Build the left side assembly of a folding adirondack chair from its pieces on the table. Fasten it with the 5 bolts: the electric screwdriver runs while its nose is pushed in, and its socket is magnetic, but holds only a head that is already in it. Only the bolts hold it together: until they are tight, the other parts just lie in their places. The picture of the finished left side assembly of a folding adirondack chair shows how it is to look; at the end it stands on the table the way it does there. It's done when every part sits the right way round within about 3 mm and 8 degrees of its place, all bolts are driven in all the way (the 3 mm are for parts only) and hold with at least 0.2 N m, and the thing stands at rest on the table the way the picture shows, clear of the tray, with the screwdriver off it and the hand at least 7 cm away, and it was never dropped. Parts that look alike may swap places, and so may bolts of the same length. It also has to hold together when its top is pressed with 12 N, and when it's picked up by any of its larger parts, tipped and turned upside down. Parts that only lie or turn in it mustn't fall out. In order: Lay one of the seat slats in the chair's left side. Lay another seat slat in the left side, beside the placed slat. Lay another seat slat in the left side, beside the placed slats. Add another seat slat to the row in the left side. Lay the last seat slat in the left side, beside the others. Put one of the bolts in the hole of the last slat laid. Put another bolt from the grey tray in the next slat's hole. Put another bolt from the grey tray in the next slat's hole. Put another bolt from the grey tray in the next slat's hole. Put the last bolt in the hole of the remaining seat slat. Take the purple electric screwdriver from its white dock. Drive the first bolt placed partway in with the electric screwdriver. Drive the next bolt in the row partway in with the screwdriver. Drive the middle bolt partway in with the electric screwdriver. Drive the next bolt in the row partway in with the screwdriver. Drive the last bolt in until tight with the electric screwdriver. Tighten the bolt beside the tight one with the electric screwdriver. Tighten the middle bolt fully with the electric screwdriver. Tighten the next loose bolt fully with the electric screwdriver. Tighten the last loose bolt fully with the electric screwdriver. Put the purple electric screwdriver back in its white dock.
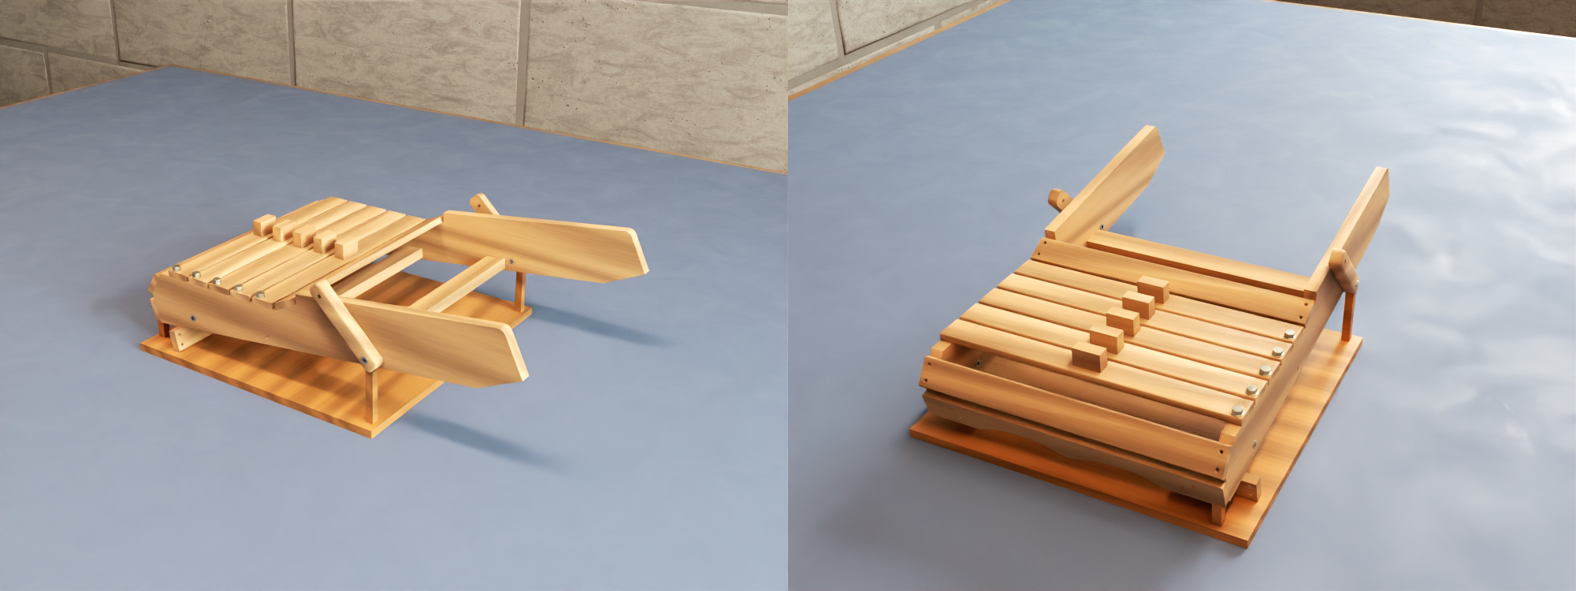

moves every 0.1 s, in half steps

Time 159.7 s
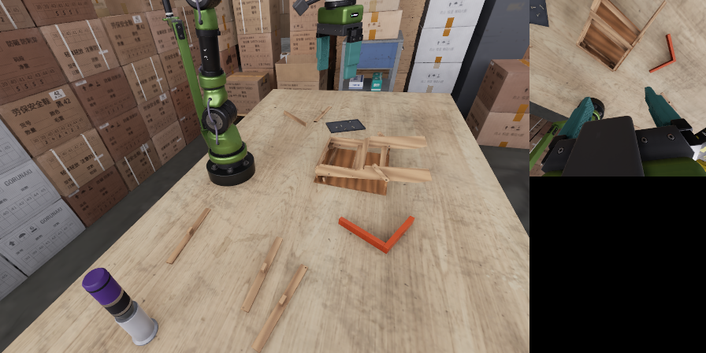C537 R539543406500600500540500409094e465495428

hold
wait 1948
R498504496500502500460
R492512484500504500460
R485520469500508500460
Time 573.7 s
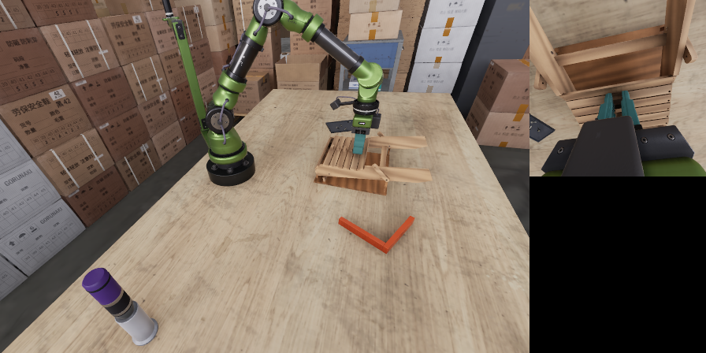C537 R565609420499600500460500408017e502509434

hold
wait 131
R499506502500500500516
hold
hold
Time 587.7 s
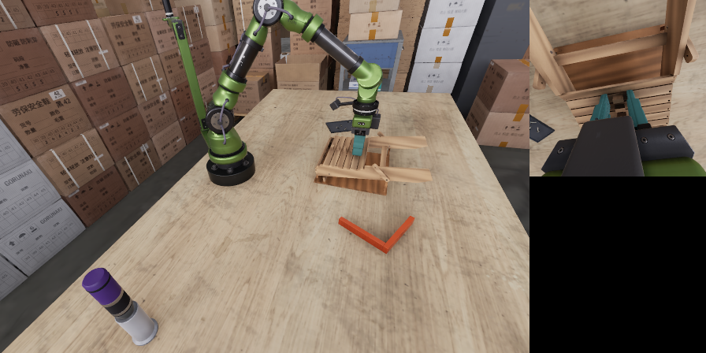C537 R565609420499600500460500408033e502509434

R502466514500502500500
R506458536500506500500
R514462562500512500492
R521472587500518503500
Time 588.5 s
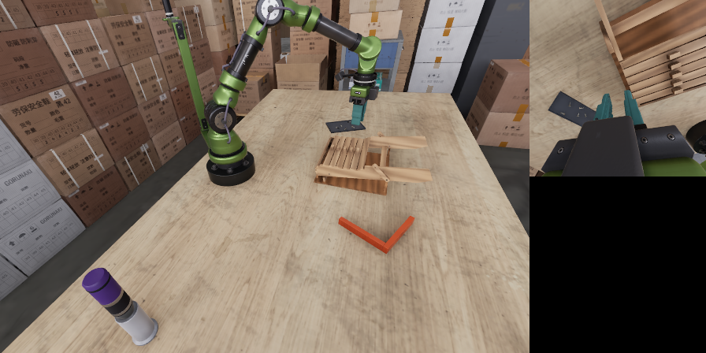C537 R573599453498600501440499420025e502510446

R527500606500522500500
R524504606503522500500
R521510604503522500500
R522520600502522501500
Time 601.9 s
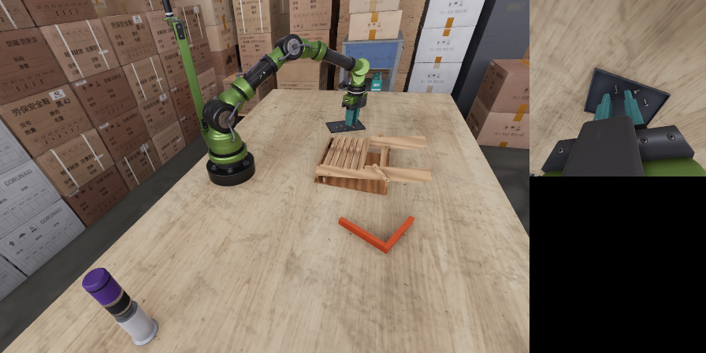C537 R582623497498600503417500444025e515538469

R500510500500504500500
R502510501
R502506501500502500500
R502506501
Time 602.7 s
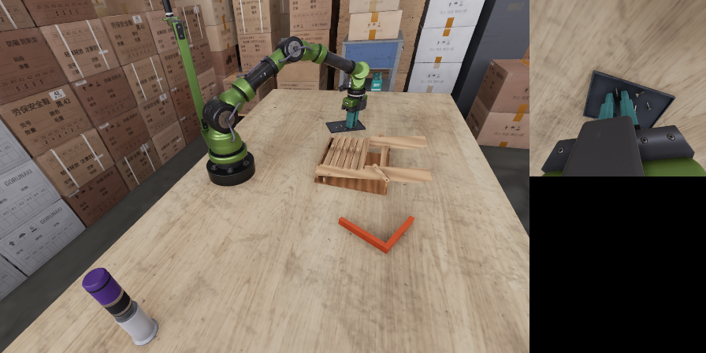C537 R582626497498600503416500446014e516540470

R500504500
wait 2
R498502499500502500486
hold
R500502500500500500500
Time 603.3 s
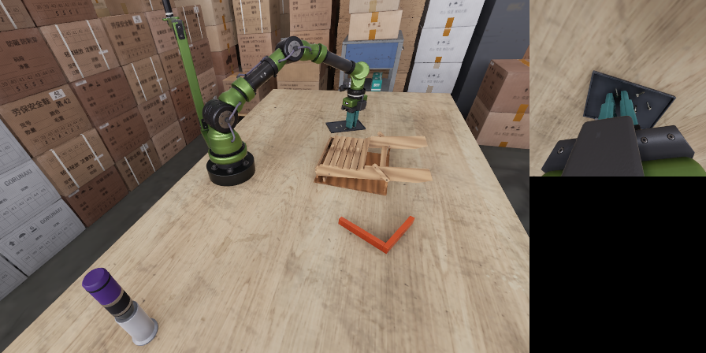C537 R582626497498600503416500446007e516540470

hold
hold
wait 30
R498494499
R498480499
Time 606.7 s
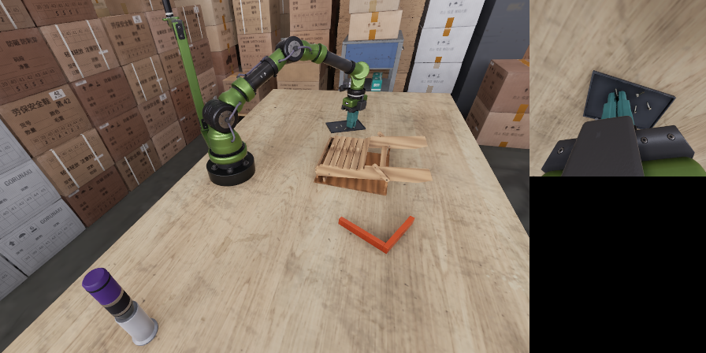C537 R582626497498600503416500446006e516540470

R498458499502502501500
R495436494503504502500
R488420479508510506500
R481412461516520509500
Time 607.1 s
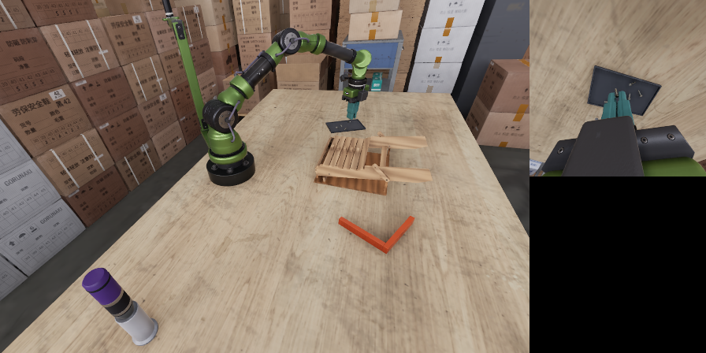C537 R581613495496600506414500449006e513532467

R475422440523530512500
R473444421531538512500
R470468412535544513500
R468486408539546511500
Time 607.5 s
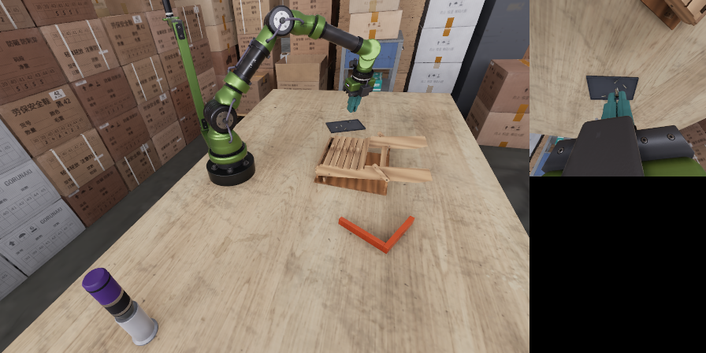C537 R575600479493595530403501475006e507517452

R471494407541546508500
R473496408542546503500
R474496407540546499500
R475492405540546497500
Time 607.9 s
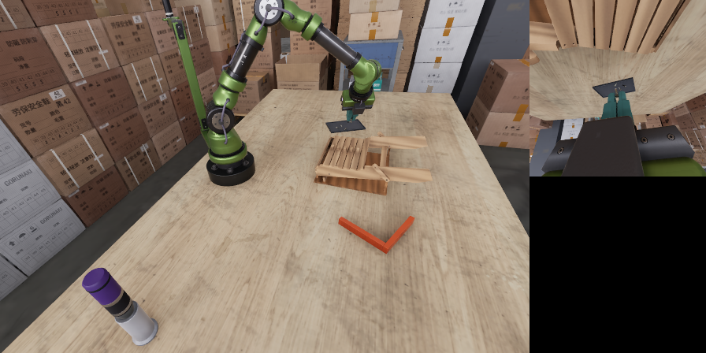C537 R569599459507581558401501510006e501508436

R476492404540546492500
R477492399538546488500
R479492396536546484500
R480494394536546481500
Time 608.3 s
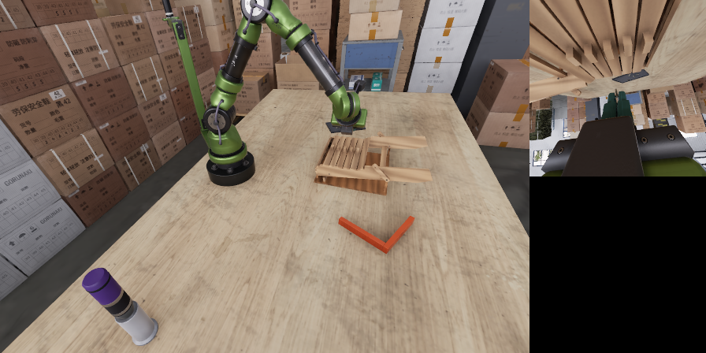C537 R563597437537559572411502545006e497506423

R479492393535546479500
R477490392533546475500
R478494400527542473500
R482500413523538475500e515530442
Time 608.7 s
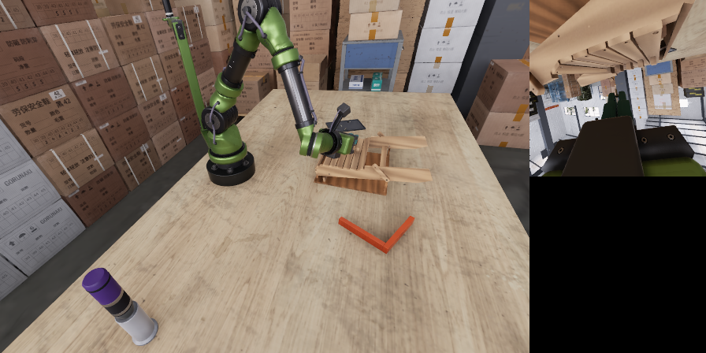C537 R558595414569532565431502573006e497509408

R486508431517530480500e525534456
R490514446512522484500e527534466
R493516463508516489500
R495518476505510494500e521528481
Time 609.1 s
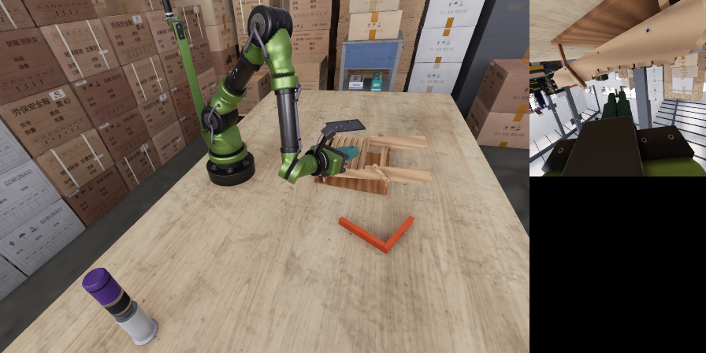C537 R556598401583516553446502584006e502516400

R498518489502504497500
R501516496e520518497
R501514498
R500510500e516512505
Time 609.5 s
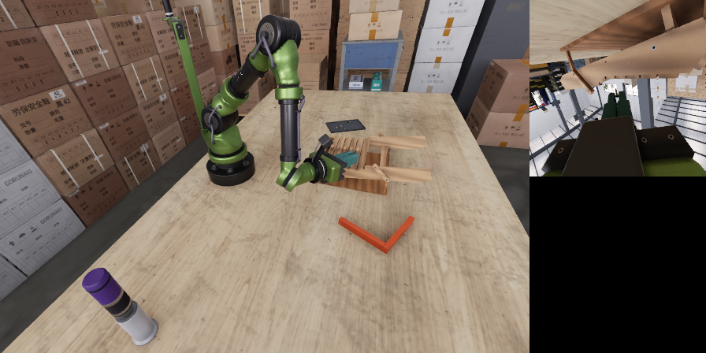C537 R555601400584514552448501585006e506520398

R498508499
R500506500
R500504500
R500504500
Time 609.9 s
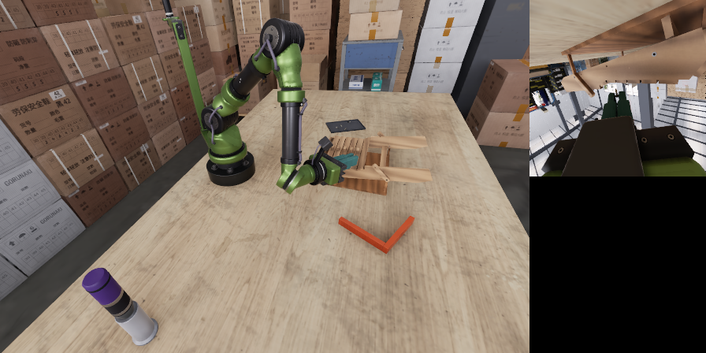C537 R555603400584514552448501585006e507522398

hold
hold
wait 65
R500502500
R502504501
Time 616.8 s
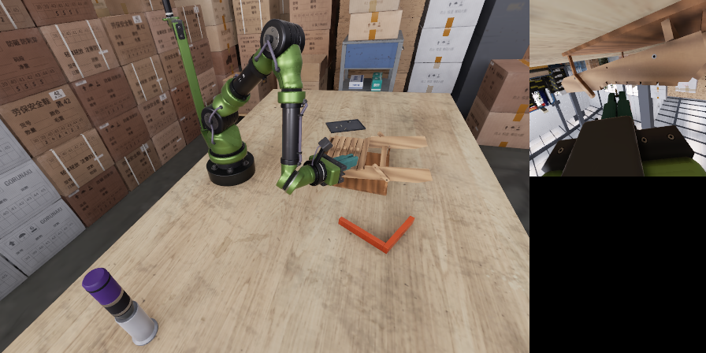C537 R555603400584515552448501585006e508522398

R502506501
R502506501
R499504502
R499504502
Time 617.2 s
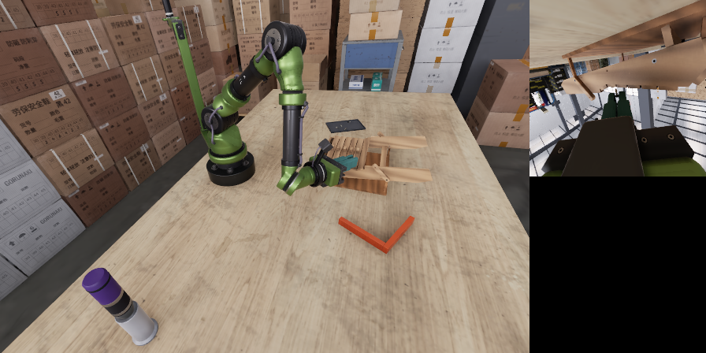C537 R555604400584515552448502585006e508523398

hold
R500502500
R501502498
hold
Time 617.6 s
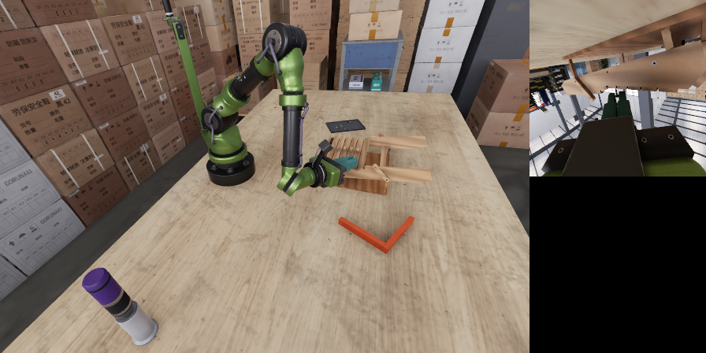C537 R556605400584515552448501585006e508523397

R500502500
hold
R500502500
R500502500
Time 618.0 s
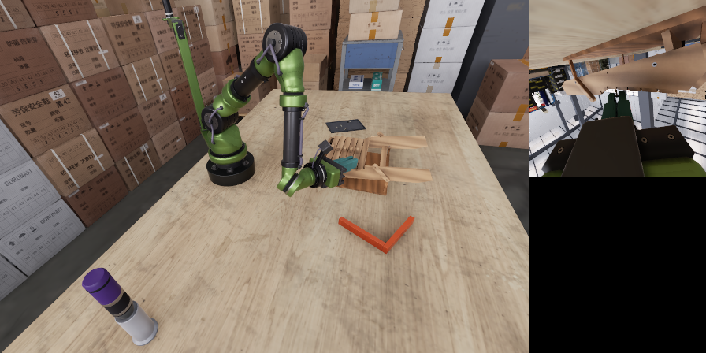C537 R555605400584515552448501585006e509524397

R499502502
R499502502
R500504500e510506507
R500504500
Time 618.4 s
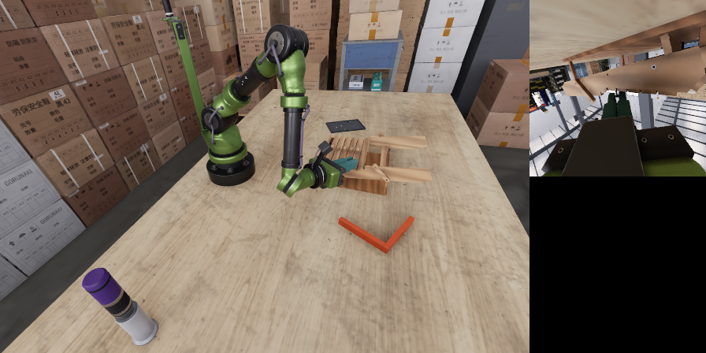C537 R555606400584515552448501585006e510524397

R498504499e511508508
hold
hold
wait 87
R500500500500502500515
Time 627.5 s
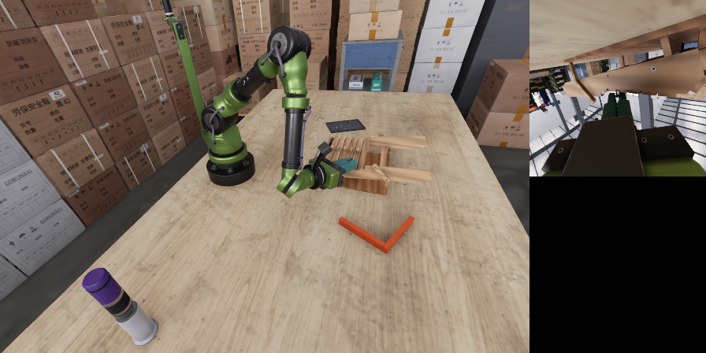C537 R555606400584515552448501585006e511525398

R500500500500502500506
hold
hold
hold
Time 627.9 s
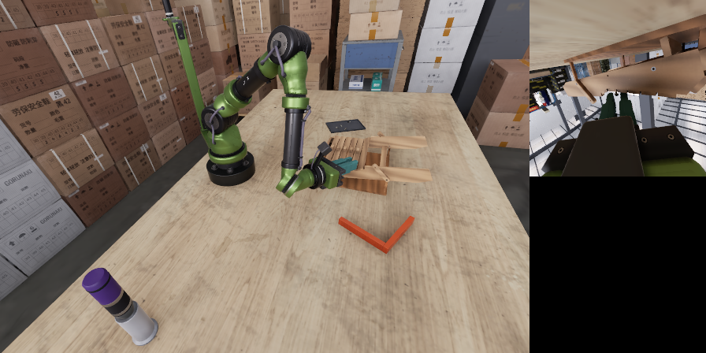C537 R555606400585515551448501586012e511525399

hold
R497496498
R490488493500498500500
R484478495499494502500
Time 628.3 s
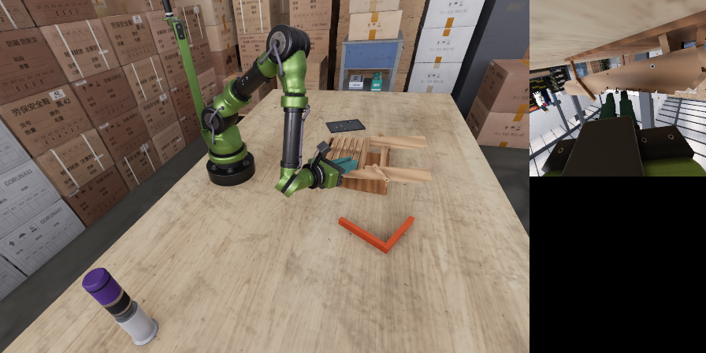C537 R554605399585515551448501585012e510524398

R477470508495488506500
R476470530491478513513
R485478558484464518500
R496490584478456524500
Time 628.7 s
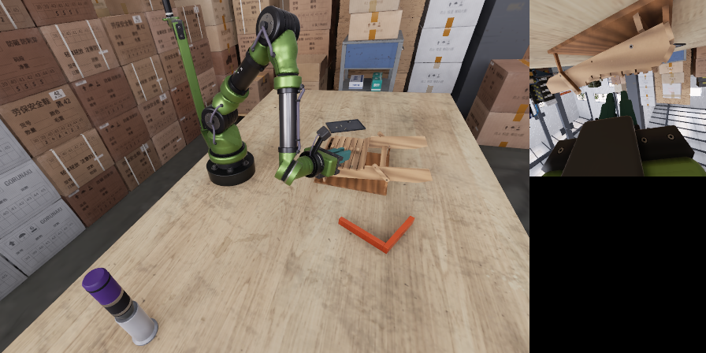C537 R550599406573526563434502575012e505516406

R504500600475452524500
R508506605472452522500
R510508606470450520500
R511508604468450517500
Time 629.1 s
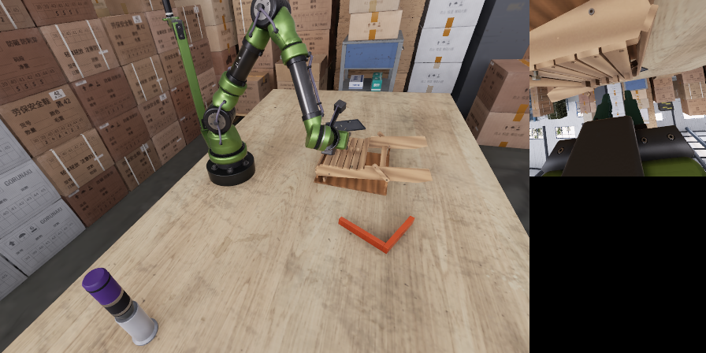C537 R551600428540551576411501546025e502509424

R509506600466450513500
R510504596466452510500e487494569
R512506595465452507500
R512508595466450503500
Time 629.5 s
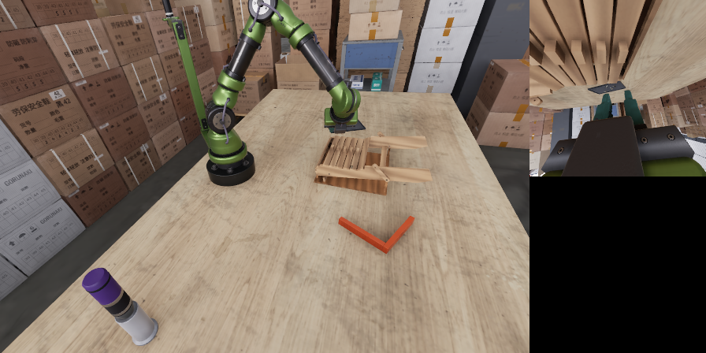C537 R554602450508572569401501510025e500508439

R515508595466450500500
R515508595465452497500
R515508595466452493500
R517508592467450488500
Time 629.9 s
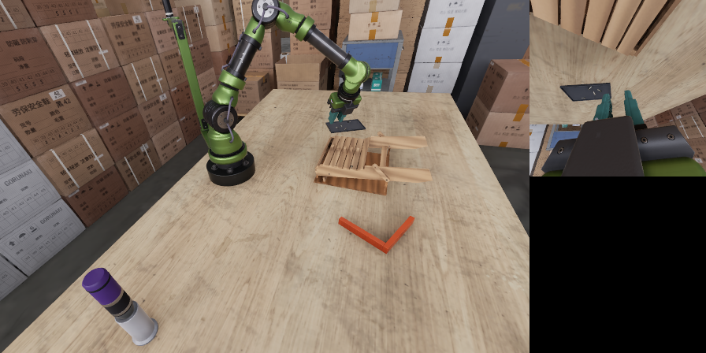C537 R557603470487588546404501472025e500511453

R521510590468450487500
R523518588469452485500
R521532587471454482500
R519544576477458481500
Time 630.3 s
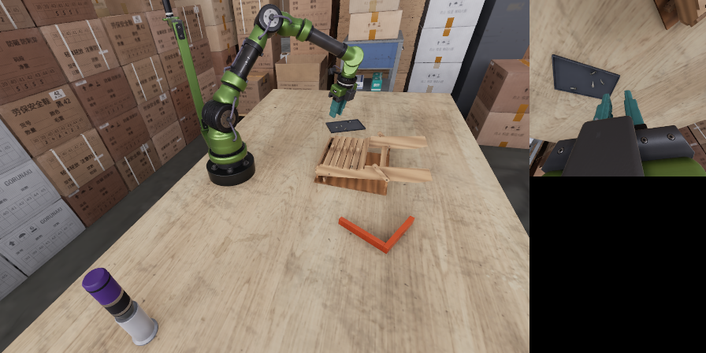C537 R562608490486597518421500439025e501519467

R514556555485470484500
R511558533491482489500
R507548515496492495500
R504534505
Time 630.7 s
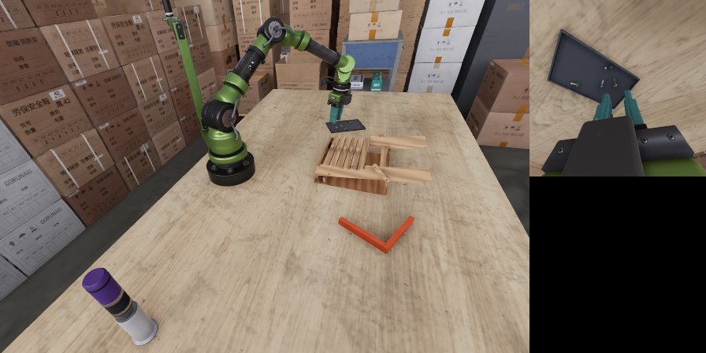C537 R565619498492599507432500427025e502527475

R502524501
R502516501500500500500
R503512500
R501508498
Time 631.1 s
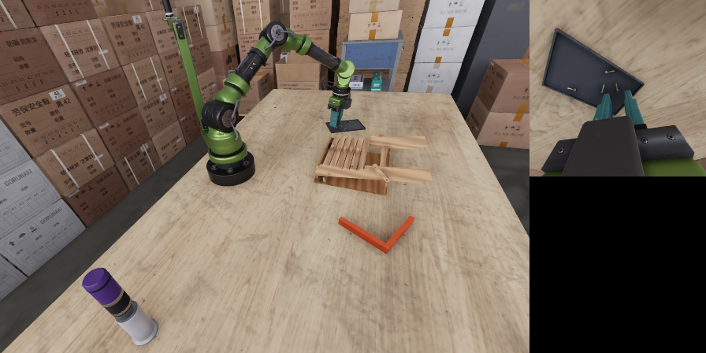C537 R565623498492599507432500427025e504530476

hold
hold
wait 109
R500500500500500500489
hold
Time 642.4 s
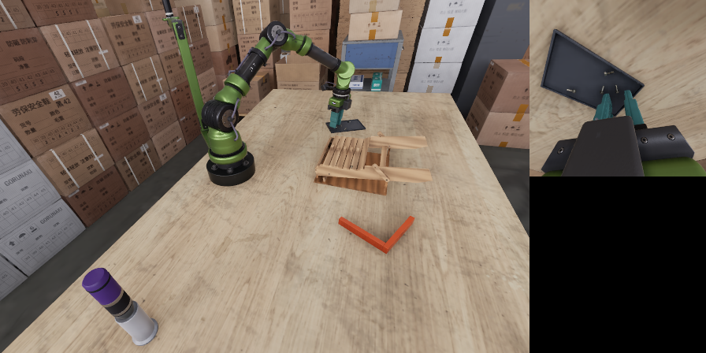C537 R565624498492599507432500427025e504530476

hold
hold
hold
hold
R500504500500498500500
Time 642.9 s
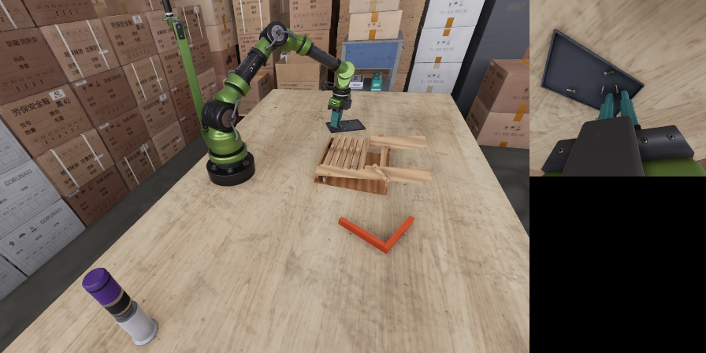C537 R565624498492599507432500427014e504530476

R501506498
R501506498
R501504498
R500504497
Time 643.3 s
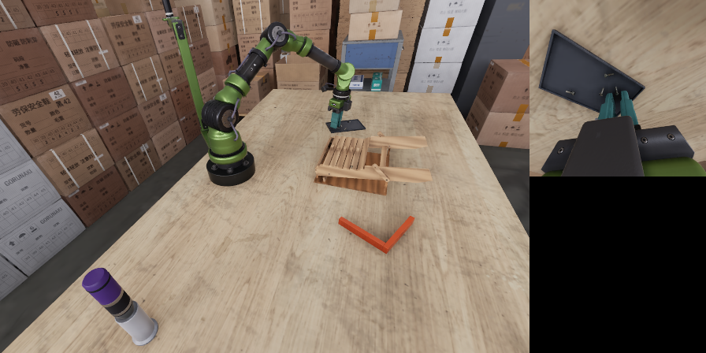C537 R565625498492599507432500426014e504530476

R500504497
R500504500
R499504502
R499504502
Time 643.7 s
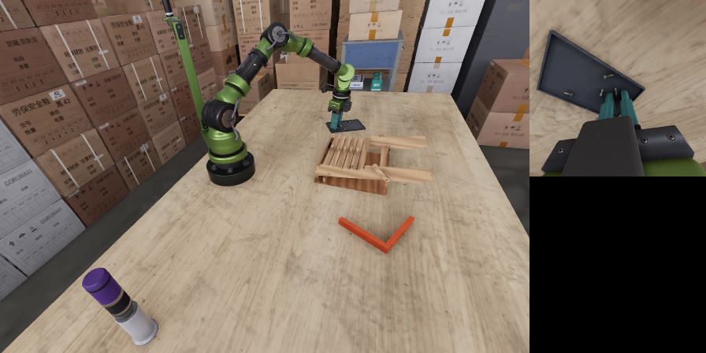C537 R565626498492599507432500426014e504530476

R500504500
R501504498500500500486
hold
hold
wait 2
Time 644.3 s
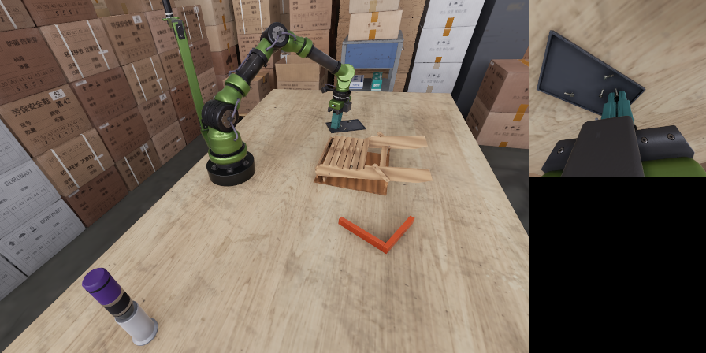C537 R565626498492599507432500426006e504531476

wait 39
R500502500
R500490500
R500474500
R502448497502502501500
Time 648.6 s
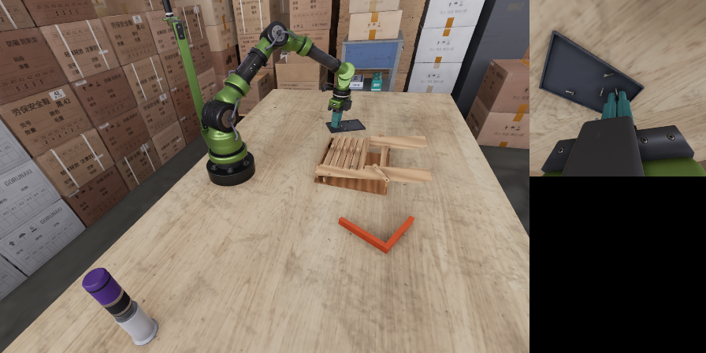C537 R565623498492599507432500426006e504529475

R501430491503506502500e485472487
R493420475509514509500
R481422459514524515500
R477436439521534518500
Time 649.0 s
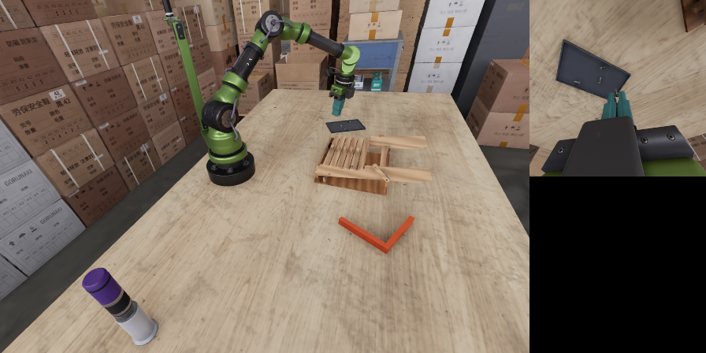C537 R564607492488598515425500434006e500521469

R478456425526540522500
R479474416531544522500
R481486414533546519500
R482492413535546516500
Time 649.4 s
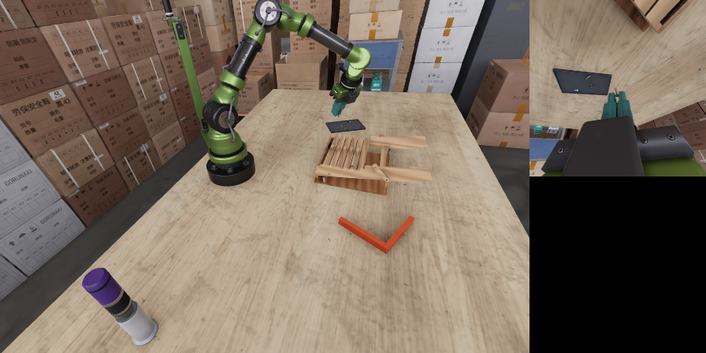C537 R559600475483589542408500462006e500512455

R486492411536544511500
R486492411536544509500
R485494412537546507500
R487496412538546503500
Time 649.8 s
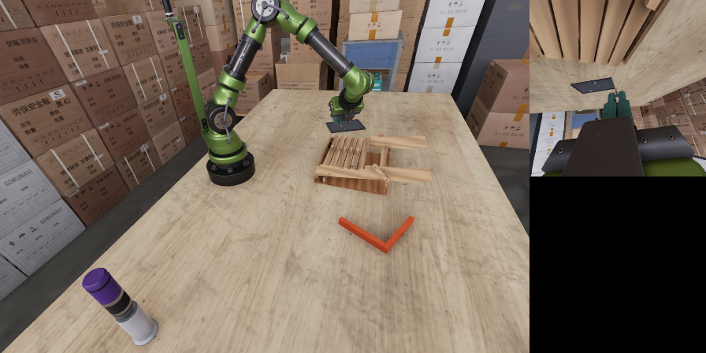C537 R555599456497573569400499496006e501509441

R491494410538544498500
R494494409538544495500
R494494409536546494500
R494490409534546490500e515514439
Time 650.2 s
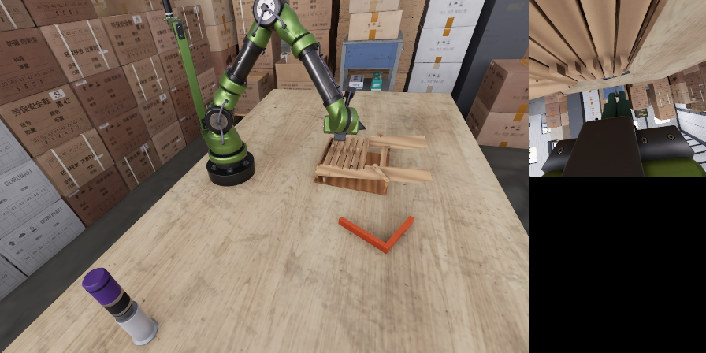C537 R554597436525550583405499530006e504510426

R496488410535544486500
R494492409532544483500
R493500408530542482500
R494506416526538482500
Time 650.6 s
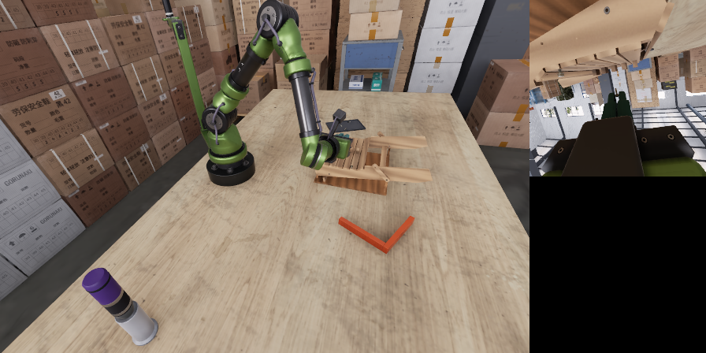C537 R552596416557525578420499559006e506515410

R494510429519532484500
R495514449514522488500
R496516465510516490500e511530464
R498516479506510495500
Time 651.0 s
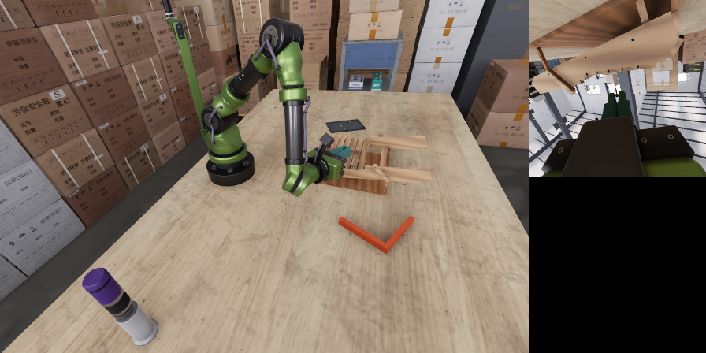C537 R551598404573509568432499573006e508523397

R498518489504506498500e515522489
R499516494
R498514496
R498510499
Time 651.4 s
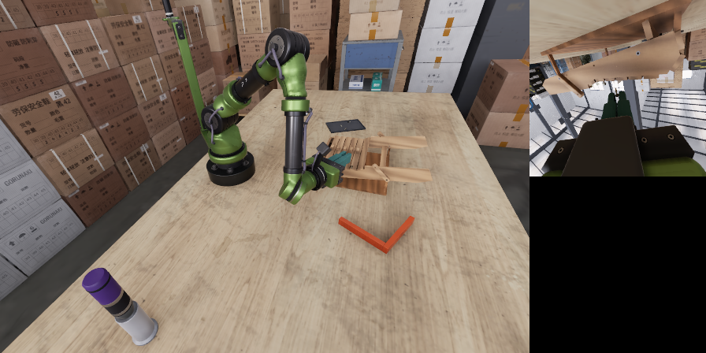C537 R551602402575507566434498575006e510526395

R500508500
R500508500
R500506500
R500504500
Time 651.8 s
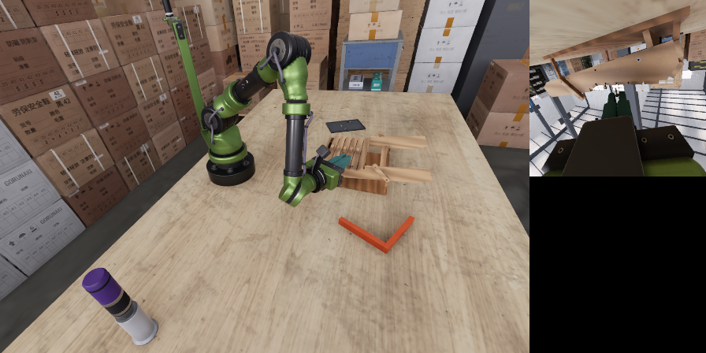C537 R551603402575507566434498575006e510528394

R500504500
hold
hold
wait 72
R500502500
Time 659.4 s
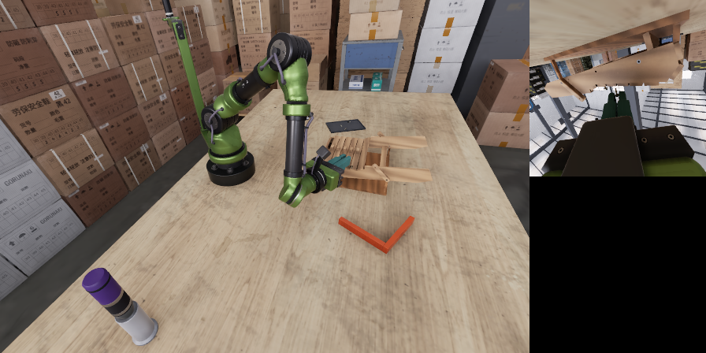C537 R551604402575507566434498575006e511528394

R500504500
R500504500e511508505
R500504500
Re510506507
